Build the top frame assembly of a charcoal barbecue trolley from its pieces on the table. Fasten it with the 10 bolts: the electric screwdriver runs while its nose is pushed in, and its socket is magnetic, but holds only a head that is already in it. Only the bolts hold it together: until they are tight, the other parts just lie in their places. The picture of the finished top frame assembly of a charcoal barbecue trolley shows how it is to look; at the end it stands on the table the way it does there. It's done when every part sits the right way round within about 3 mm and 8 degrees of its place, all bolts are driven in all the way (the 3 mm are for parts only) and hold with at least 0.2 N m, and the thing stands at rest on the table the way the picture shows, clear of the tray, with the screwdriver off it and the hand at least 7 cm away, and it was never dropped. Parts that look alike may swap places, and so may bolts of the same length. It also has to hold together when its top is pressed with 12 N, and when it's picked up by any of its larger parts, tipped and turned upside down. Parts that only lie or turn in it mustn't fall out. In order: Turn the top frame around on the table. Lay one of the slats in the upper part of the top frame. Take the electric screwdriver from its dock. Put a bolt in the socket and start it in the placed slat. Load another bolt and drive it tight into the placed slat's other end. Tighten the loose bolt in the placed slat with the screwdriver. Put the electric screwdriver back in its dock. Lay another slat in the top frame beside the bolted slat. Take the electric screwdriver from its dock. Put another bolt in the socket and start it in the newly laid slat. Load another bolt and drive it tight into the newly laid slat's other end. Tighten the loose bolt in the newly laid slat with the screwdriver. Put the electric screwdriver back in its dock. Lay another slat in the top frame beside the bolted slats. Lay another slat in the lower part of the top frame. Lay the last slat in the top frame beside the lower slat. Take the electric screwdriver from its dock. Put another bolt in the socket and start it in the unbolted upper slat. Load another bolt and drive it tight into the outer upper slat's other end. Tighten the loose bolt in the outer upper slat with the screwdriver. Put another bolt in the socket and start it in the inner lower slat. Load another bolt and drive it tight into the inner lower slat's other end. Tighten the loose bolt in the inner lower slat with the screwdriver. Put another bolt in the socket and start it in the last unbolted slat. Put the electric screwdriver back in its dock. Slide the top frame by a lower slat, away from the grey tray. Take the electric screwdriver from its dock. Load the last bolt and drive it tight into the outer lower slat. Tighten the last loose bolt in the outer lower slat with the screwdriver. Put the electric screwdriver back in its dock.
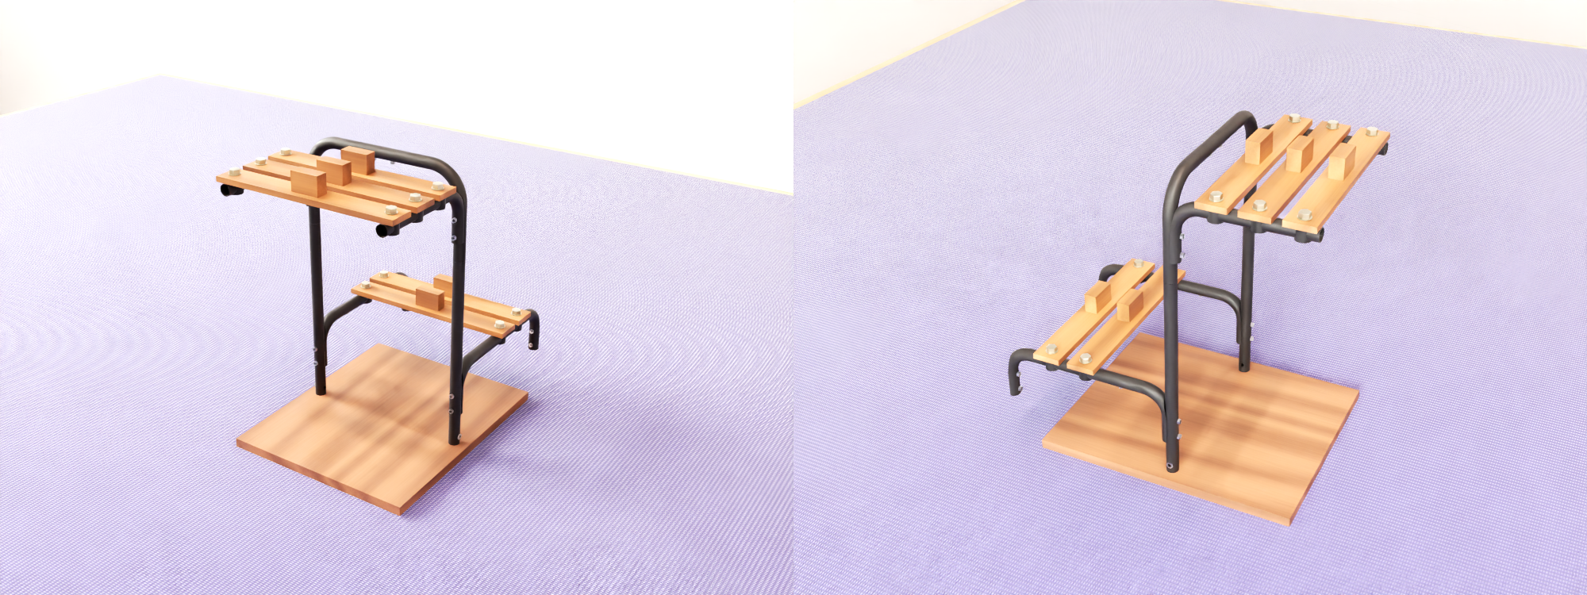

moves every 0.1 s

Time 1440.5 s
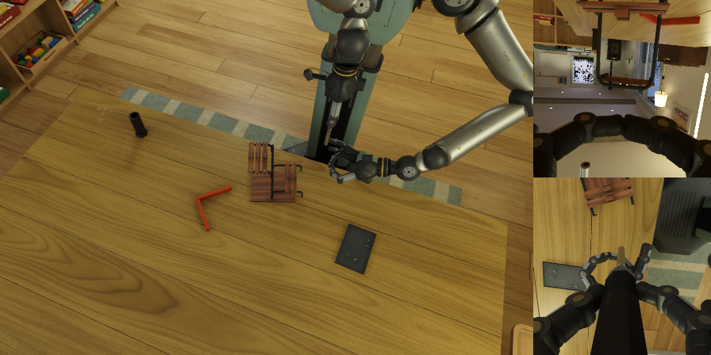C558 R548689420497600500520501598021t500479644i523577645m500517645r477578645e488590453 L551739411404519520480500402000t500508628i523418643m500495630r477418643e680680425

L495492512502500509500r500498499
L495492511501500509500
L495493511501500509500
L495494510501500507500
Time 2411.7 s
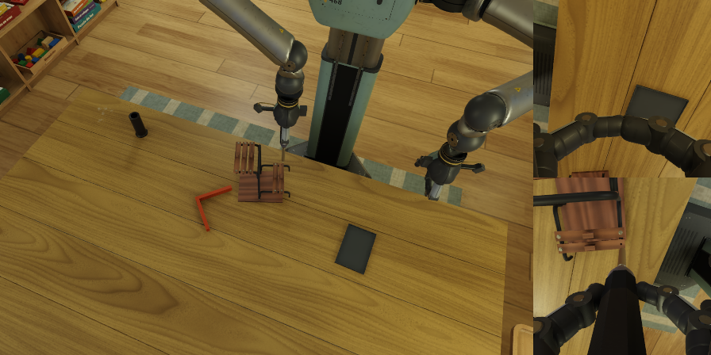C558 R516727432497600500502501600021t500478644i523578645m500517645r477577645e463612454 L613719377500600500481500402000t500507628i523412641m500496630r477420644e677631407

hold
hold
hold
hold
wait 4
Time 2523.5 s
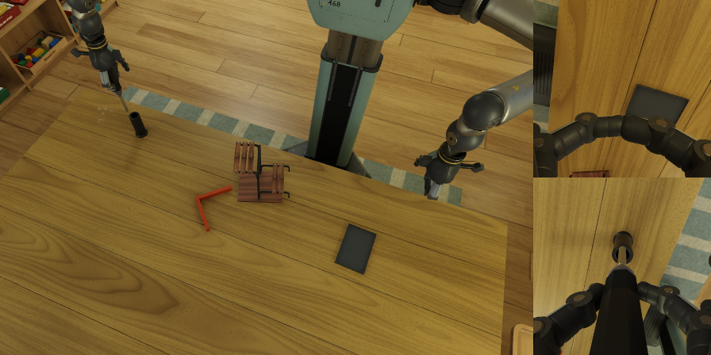C558 R375719482499600499504501600022t500479644i523578645m500518645r477577645e429626531 L613719377500600500481500402000t500507627i523412641m500496630r477420644e677632407

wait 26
R503499501
R504500501
R506503500500500499500
R507506500
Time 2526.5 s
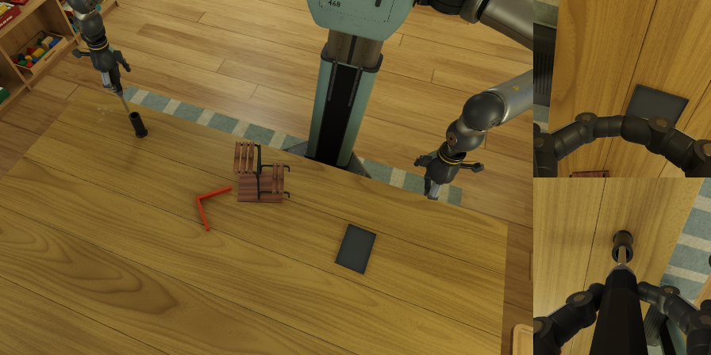C558 R376720482499600499504501600022t500479644i523578645m500518645r477577645e429627531 L613719377500600500481500402000t500507627i523412641m500496630r477420644e677632407

R508511500e499508499
R508515500
R507519501
R505522500
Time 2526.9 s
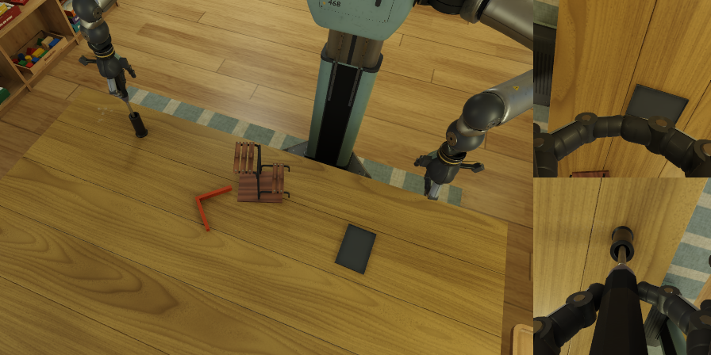C558 R379727482500600499504501600021t500479644i523578645m500518645r477577645e429630531 L613719377500600500481500402000t500507627i523412641m500496630r477420644e677632407

R503524501e499511492
R502526501
R501525501
R501520500
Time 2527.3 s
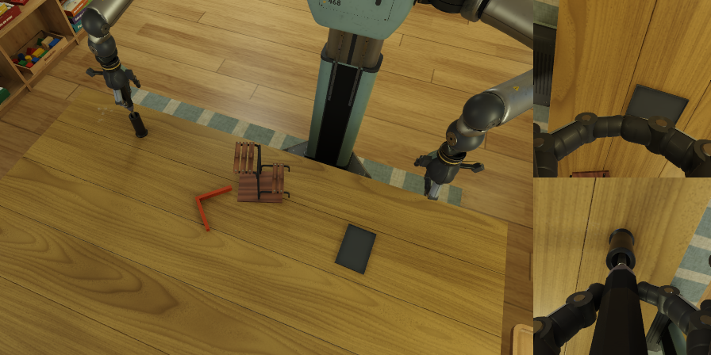C558 R380739482500600499504501600021t500479644i523578645m500518645r477577645e428634528 L613719377500600500481500402000t500507627i523412641m500496630r477420644e677631407

R501514500e500509493
R502508501
R502502501
hold
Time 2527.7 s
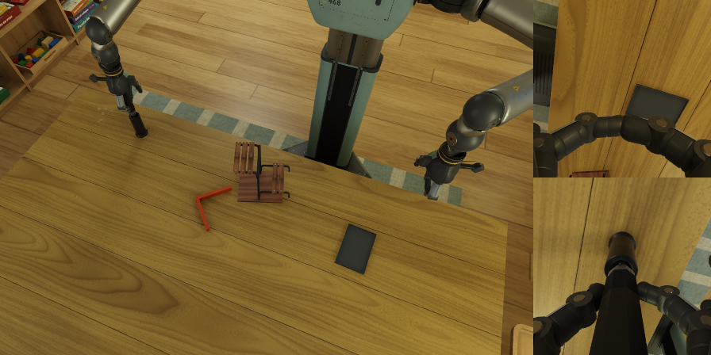C558 R380744481500600499504501600021t500479644i523578645m500518645r477577645e428637527 L613719377500600500481500402000t500507627i523412641m500496630r477420644e677631407

hold
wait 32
R502498501
R502499501
R502500500
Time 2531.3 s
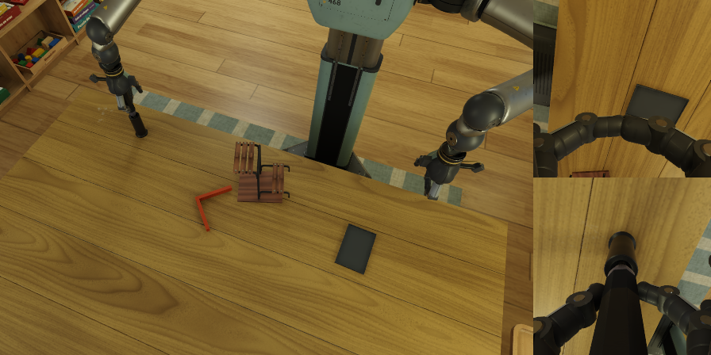C558 R380745481500600499504501600021t500479644i523578645m500518645r477577645e428637527 L613719377500600500481500402000t500507627i523412641m500496630r477420644e677631407

R501501500
R501502500
R502503500
R502503500
